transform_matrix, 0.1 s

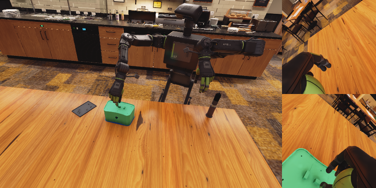R 676 -230 136, 6 -2 -100, 98 18 5, 11, tips 15 28 124, 15 65 126, 6 43 74, -10 40 66, -22 39 60. L 506 200 312, 0 0 -100, -87 -50 0, 78, tips 15 0 125, 24 -93 126, 7 -94 125, -10 -40 66, -21 -39 59. Base. Camera 1276 195 748, -73 -33 -59, -44 90 5
right matrix: -0.182 0.982 0.059 0.676 0.983 0.183 -0.020 -0.230 -0.030 0.054 -0.998 0.136; gripper: 0.011; thumb: 0.015 0.028 0.124; index: 0.015 0.065 0.126; middle: 0.006 0.043 0.074; ring: -0.010 0.040 0.066; little: -0.022 0.039 0.060
left matrix: 0.497 -0.868 0.001 0.506 -0.868 -0.497 -0.003 0.200 0.003 0.000 -1.000 0.312; gripper: 0.078; thumb: 0.015 0.000 0.125; index: 0.024 -0.093 0.126; middle: 0.007 -0.094 0.125; ring: -0.010 -0.040 0.066; little: -0.021 -0.039 0.059
base: 0.000 0.000 0.000

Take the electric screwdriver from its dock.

right matrix: -0.182 0.981 0.060 0.676 0.983 0.183 -0.019 -0.229 -0.030 0.055 -0.998 0.136
left matrix: 0.496 -0.868 0.001 0.505 -0.868 -0.496 -0.004 0.200 0.004 0.001 -1.000 0.312; gripper: 0.079; ring: -0.010 -0.041 0.066
